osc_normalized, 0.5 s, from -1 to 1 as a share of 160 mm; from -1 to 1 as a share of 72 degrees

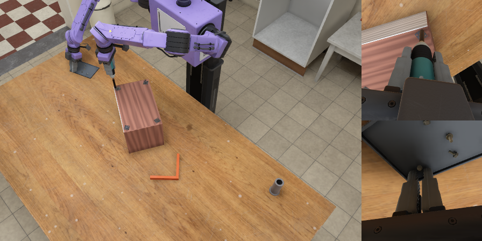R 494 -477 779, 34 3 -94, -8 100 0, 9. L 463 -47 1072, 1 0 -100, -79 -61 0, 31. Base. Camera 929 951 2122, -39 -44 -81, -74 67 0

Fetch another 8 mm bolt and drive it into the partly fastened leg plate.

[0.000, 0.000, 0.000, 0.000, 0.000, 0.000, 0.80, 0.002, -0.002, -0.049, 0.000, 0.000, 0.000, 1.00, 0.000, 0.000, 0.000]
